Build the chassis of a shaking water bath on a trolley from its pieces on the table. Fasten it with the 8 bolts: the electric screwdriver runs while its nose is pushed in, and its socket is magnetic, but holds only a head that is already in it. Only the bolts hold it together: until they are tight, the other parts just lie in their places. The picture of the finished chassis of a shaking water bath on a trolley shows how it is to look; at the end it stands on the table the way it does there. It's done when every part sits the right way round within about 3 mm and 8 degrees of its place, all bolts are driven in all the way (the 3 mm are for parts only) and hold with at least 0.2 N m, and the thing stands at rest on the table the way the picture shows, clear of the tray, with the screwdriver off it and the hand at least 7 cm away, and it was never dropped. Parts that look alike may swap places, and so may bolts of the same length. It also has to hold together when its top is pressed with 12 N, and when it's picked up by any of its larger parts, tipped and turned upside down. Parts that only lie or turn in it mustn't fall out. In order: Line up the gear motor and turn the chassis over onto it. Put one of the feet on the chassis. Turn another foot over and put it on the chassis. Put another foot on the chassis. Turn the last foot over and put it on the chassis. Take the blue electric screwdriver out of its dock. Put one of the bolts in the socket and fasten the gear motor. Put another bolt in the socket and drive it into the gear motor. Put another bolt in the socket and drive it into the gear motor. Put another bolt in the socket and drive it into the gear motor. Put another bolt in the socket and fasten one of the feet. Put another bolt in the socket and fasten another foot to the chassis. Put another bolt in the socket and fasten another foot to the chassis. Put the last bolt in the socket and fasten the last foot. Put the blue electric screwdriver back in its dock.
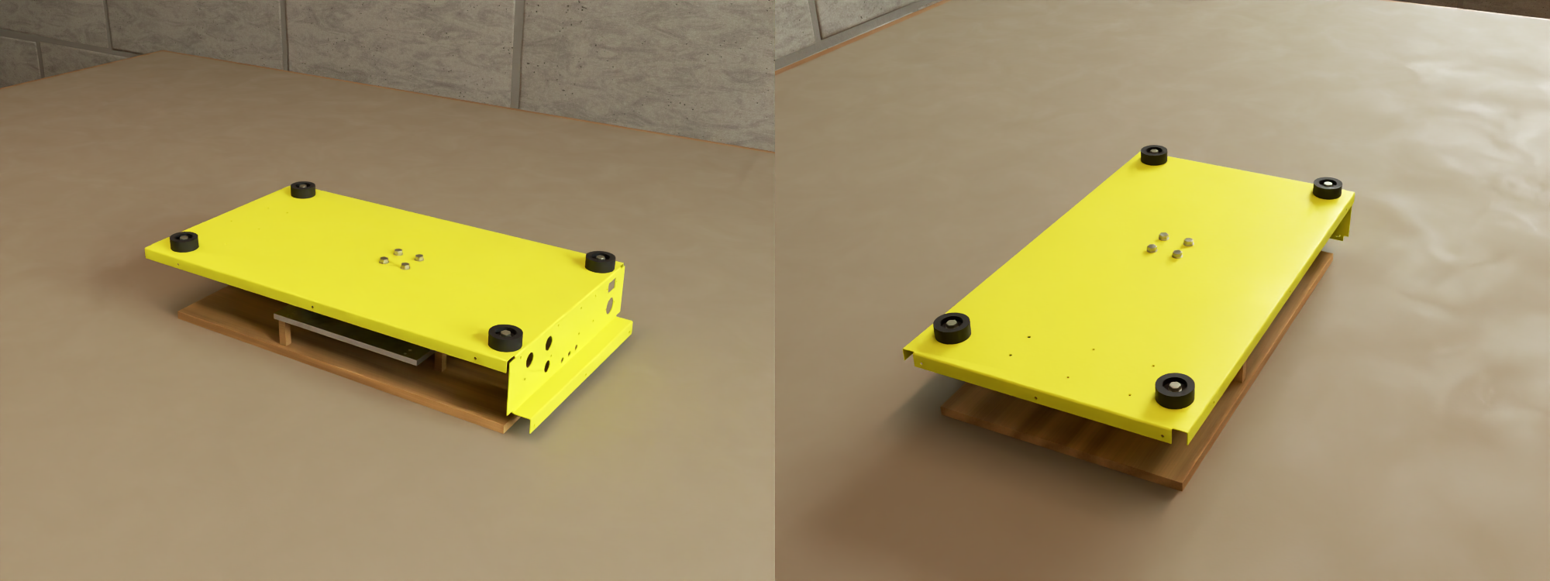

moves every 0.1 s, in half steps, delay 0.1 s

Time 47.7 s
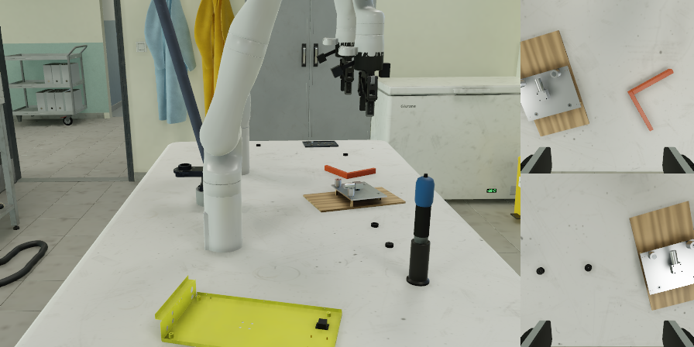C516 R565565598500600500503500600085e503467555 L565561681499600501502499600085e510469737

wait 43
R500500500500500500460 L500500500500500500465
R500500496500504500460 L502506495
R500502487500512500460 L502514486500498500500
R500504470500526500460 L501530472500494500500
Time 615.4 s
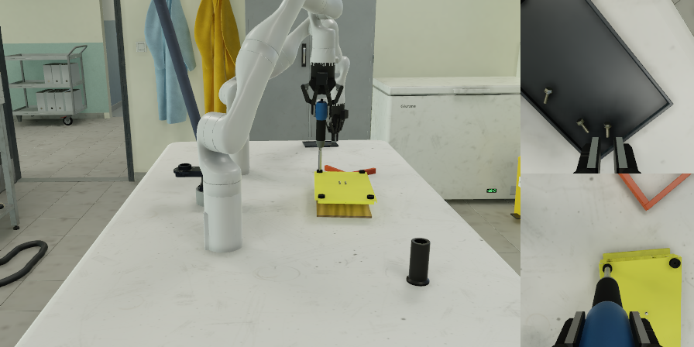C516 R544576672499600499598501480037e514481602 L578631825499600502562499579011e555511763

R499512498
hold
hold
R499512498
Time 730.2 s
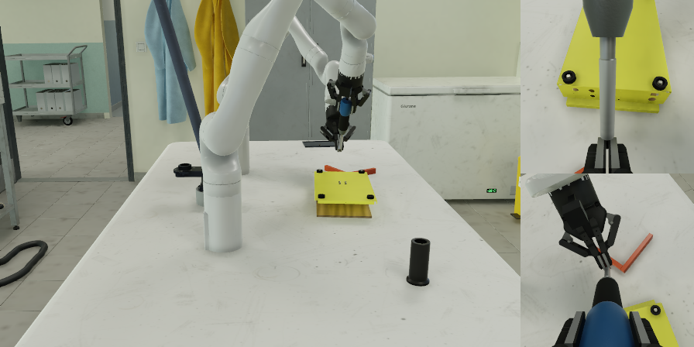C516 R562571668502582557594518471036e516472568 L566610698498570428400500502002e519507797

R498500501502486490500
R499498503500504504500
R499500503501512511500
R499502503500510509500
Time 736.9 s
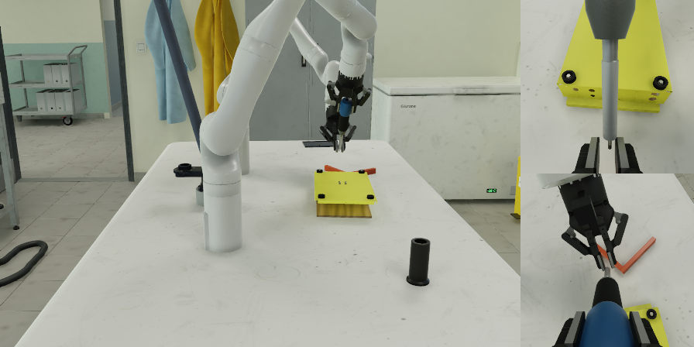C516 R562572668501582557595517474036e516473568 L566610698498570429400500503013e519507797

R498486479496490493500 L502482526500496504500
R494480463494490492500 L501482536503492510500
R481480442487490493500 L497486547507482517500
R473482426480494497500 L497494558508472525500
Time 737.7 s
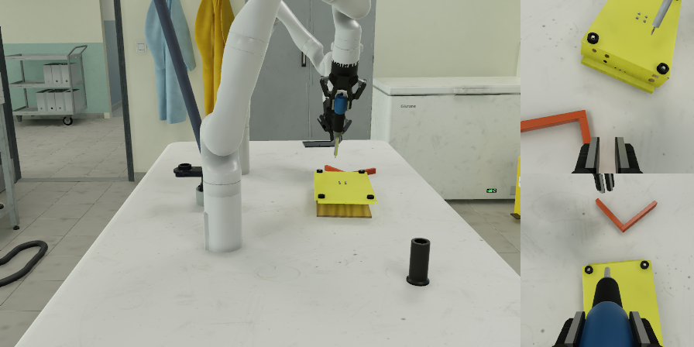C516 R553566643501593537598507481036e497466562 L565607718500576435410472468013e508494791

R455494402469500501500 L503512566513452538500
R454494400469500501500 L502514564514452536500
R455492402470500500500 L502510564515452533500
R460492410473500500500 L499508566515450533500
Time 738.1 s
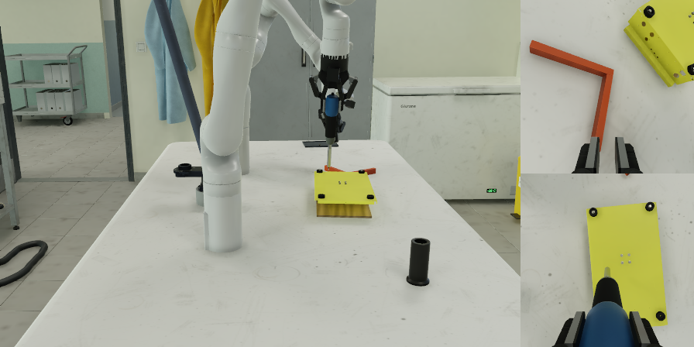C516 R543565622501599515598502480036e485463560 L565610733500582443438455436013e509488784

R469494428479500502500 L502510569514448531500
R479498448483500502500 L500512565514448531500
R490500472489500501500 L498514569515448528500
R494502489 L497512567514448527500
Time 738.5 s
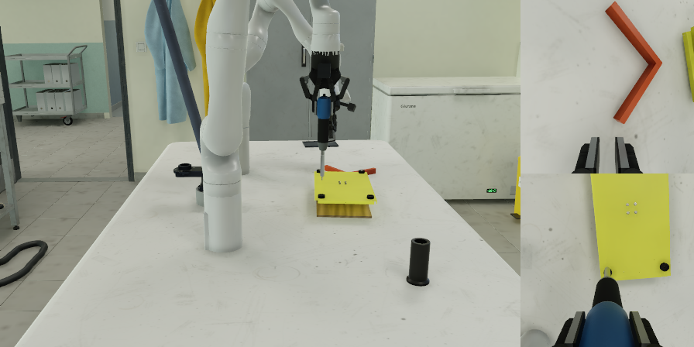C516 R537564608500600501598500480036e480463559 L565613749501587452479453414013e511485778

R499504498498500501500 L498514569514446527500
R500502500 L501512567514446527500
L500512570515444524500
L501512572517442523503
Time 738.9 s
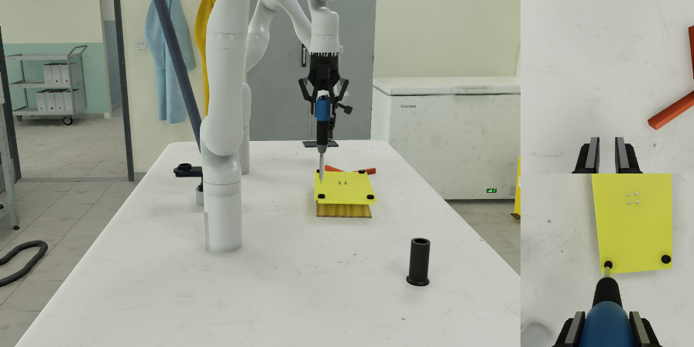C516 R537565608499600500598500480036e480463559 L564616764501592461525462411013e514484774

L501512572516442521500
L501512567513442520500
L500512565514442518494
L502512564516442517500
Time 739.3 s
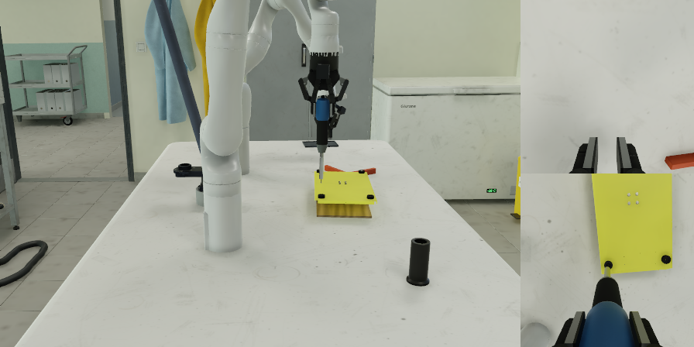C516 R537565608500600500598500480036e480463559 L563618779502596471566477429016e519484771

L499510568515442515500
L499510568514442513506
L501510567514442513500
L504512563513442511500
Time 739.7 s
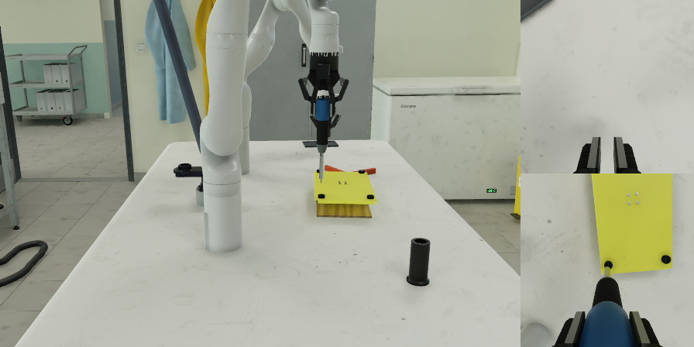C516 R537565608500600500598500480036e480463559 L563620793502598482593492463011e524486769

L500512565514442509500
L498510569515440508500
L499510568514440506500
L502510564512442505500e522518502
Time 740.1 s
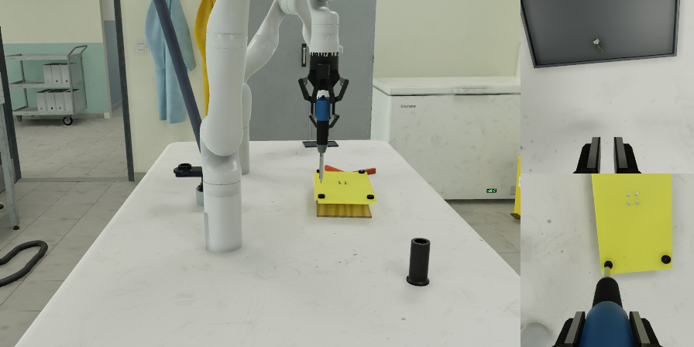C516 R537565608500600500598500480036e480463559 L562622807501600492600500508011e530490768

L500514561511446503500
L498518553511454503500
L499522537510468502500
L500524518506480499500
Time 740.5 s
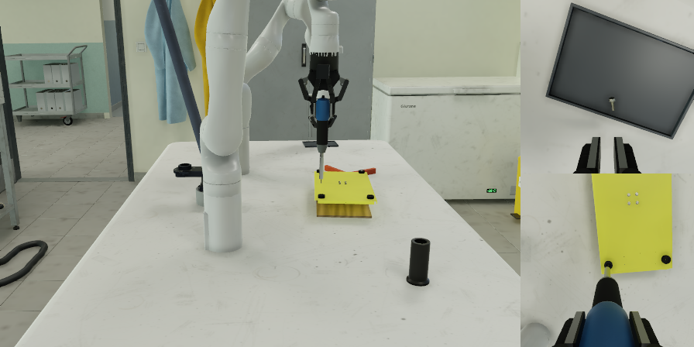C516 R537565608500600500598500480036e480463559 L563625819500600500590500544011e535494769

L499524507
L498520501500498500500
L498514501
L501508502
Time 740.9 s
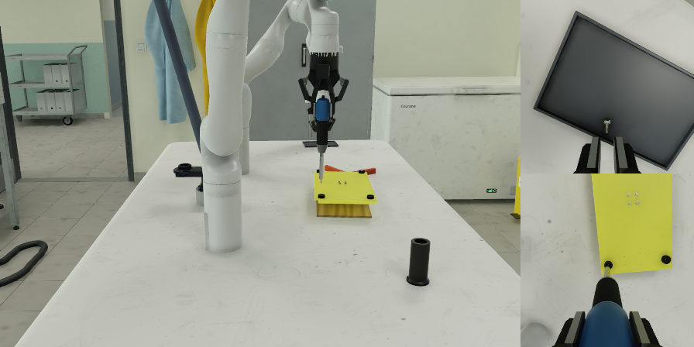C516 R537565608500600500598500480036e480463559 L562630820500600501587499549011e537497771

hold
hold
hold
hold
